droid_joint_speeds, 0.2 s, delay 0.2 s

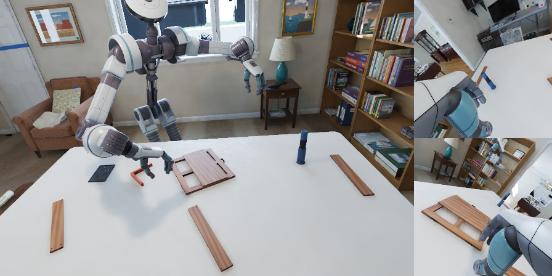R joints 36 44 -1 89 84 -90 -66, 641 -425 145, 4 10 -99, 30 95 11, 47, tips 21 25 153, 30 91 154, 6 91 154. L joints 84 62 -63 123 53 -80 57, 660 245 335, 0 0 -100, -100 1 0, 45, tips 21 -25 153, 30 -91 155, 6 -91 154. Torso joints 515. Base. Camera 1423 -792 760, -66 57 -49, 68 72 -9

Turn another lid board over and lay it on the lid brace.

[0.08, 0.18, 0.07, -0.39, 0.11, -0.15, -0.34, 0.61, 0.000, 0.000, 0.000, 0.000, 0.000, 0.000, 0.000, 0.000, 0.000, 0.00, 0.00, 0.00, 0.00, 0.00, 0.00, 0.00, 0.62, 0.000, 0.000, 0.000, 0.000, 0.000, 0.000, 0.000, 0.000, 0.000, 0.000, 0.000, 0.000, 0.00]
